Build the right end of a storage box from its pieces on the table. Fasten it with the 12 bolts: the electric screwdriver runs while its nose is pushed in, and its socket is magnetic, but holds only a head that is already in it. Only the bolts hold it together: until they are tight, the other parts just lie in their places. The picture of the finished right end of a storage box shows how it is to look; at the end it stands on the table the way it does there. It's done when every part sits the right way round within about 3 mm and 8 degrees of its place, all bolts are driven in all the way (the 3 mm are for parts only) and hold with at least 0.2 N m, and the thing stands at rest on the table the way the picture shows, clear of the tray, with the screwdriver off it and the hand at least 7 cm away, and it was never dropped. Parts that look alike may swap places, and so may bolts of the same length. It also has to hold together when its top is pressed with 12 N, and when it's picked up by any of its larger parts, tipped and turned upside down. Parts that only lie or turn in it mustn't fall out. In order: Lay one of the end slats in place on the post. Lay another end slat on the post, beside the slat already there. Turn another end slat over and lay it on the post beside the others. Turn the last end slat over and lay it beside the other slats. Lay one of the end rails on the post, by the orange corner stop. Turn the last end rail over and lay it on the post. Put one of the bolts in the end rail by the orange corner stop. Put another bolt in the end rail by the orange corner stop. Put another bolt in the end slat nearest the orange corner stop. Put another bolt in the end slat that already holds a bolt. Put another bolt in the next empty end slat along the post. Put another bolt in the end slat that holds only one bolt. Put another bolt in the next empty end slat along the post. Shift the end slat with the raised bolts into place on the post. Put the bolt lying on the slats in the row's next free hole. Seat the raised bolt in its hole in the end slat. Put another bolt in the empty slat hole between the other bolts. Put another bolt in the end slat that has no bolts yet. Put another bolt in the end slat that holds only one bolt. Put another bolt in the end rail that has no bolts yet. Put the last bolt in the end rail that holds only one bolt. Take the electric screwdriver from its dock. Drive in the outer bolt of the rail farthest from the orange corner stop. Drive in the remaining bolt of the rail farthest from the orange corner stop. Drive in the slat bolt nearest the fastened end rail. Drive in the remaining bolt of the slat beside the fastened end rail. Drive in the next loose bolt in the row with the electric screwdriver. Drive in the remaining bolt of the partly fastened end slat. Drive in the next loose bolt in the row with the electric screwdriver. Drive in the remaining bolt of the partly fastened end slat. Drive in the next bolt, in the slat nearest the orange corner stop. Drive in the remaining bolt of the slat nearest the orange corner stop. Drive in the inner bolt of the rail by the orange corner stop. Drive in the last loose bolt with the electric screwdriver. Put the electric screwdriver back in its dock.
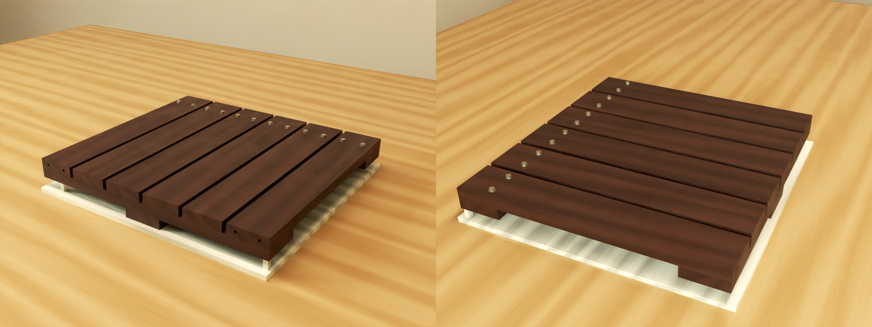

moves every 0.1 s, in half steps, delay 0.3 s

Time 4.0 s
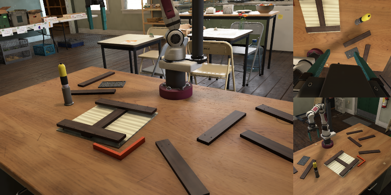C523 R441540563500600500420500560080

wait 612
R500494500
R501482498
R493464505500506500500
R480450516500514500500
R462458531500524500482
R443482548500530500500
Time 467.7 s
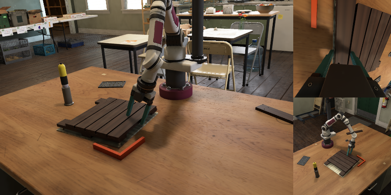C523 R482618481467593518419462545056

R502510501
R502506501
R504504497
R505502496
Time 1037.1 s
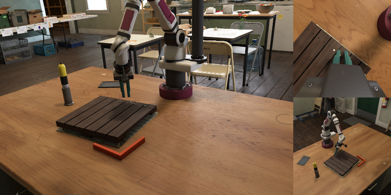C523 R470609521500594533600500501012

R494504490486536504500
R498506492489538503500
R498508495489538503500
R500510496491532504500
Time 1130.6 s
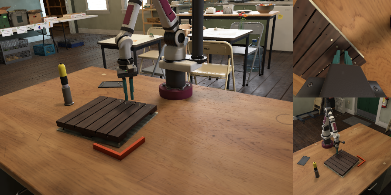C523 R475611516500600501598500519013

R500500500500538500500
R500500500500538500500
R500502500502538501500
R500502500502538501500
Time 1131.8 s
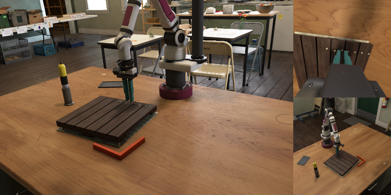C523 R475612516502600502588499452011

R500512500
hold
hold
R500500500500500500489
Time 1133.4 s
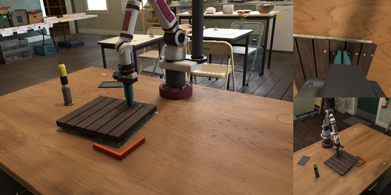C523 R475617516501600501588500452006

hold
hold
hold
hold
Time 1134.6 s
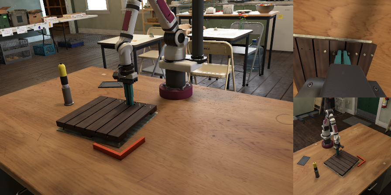C523 R475617516501600501588500452006

hold
hold
hold
hold
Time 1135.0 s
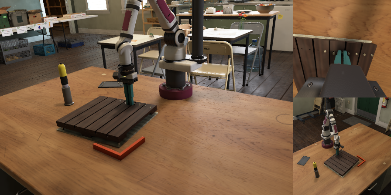C523 R475617516501600501588500452006

R500500500503500499500
R502502501509500496500
R502502501516500493500
R501500503518500489500
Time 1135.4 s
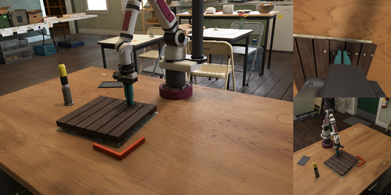C523 R475617516501600501588500452006

R501502503518500487500
R502502501518500489500
R501502503519500490500
R501502503519500490500
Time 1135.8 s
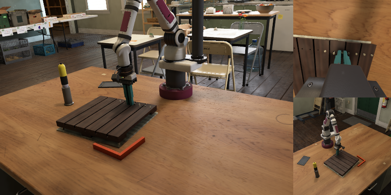C523 R475617516506599510587500452007

R501502503518500489500
R502502501517500491500
R501502503517500491500
R503502504518500489500
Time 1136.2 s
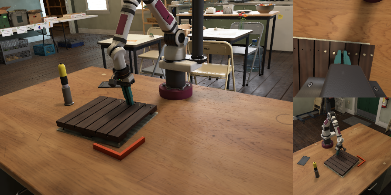C523 R475616516513596523587500452007

R503502504518500489500
R503502504519500490500
R503502504519500490500
R503500504518500489500
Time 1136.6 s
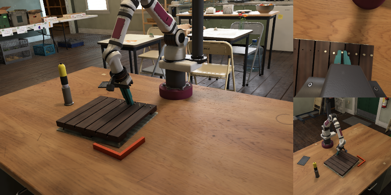C523 R475616516519592534587500451006

R503502504517500491500
R503502502517500491500
R502502501517500491500
R503502504517500491500
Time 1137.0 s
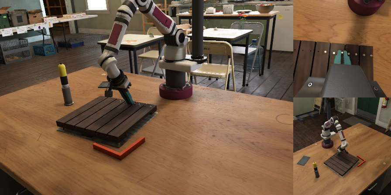C523 R476616517525586545587500451007

R501502503517500491500
R501502503517500491500
R502502501514500492500
hold
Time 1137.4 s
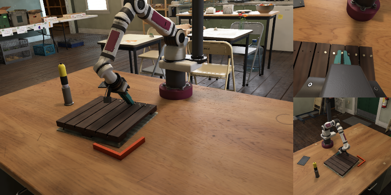C523 R476616517530578555587500451007

hold
hold
hold
hold
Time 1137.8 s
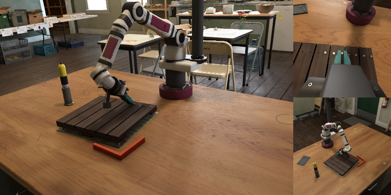C523 R476615517533572561587500451007

hold
hold
hold
hold
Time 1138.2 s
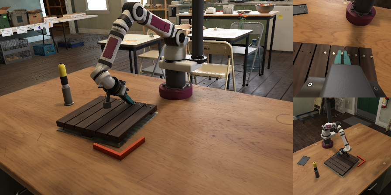C523 R476615517534572561587500452006

hold
hold
hold
hold
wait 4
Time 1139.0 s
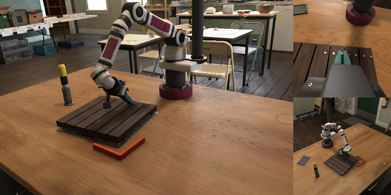C523 R476615517534572561587500451006

hold
hold
hold
hold
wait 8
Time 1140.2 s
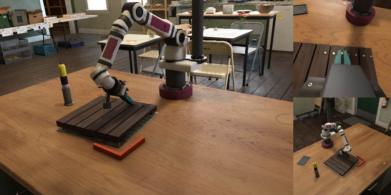C523 R476615517534572561587500451006

hold
hold
hold
hold
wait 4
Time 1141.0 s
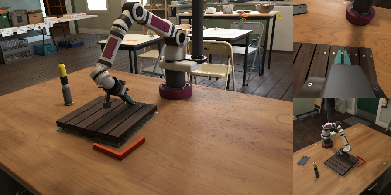C523 R476615517534572561587500451006

hold
hold
hold
hold
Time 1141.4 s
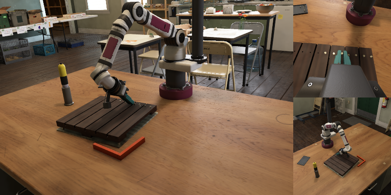C523 R476615517534572561587500451006

hold
hold
hold
hold
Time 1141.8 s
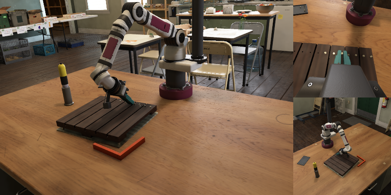C523 R476615517534572561587500451006

hold
hold
hold
hold
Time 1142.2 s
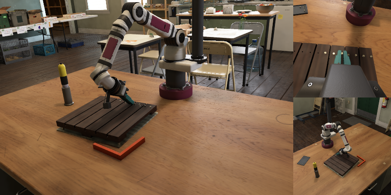C523 R476615517534572561587500451006

hold
hold
hold
hold
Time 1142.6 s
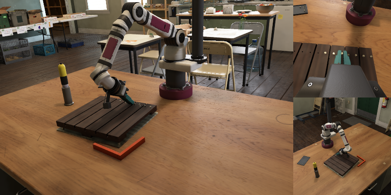C523 R476615517534572561587500451006

hold
hold
hold
hold
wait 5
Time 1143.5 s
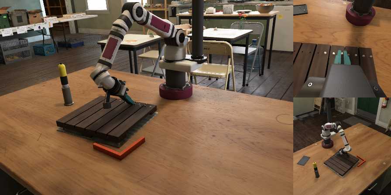C523 R476615517534572561587500451006

hold
hold
hold
hold
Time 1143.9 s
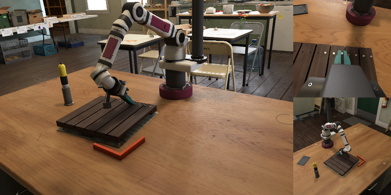C523 R476615517534572561587500451006

hold
hold
hold
hold
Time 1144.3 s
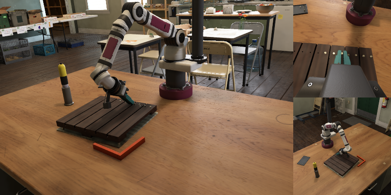C523 R476615517534572561587500451006

hold
hold
hold
hold
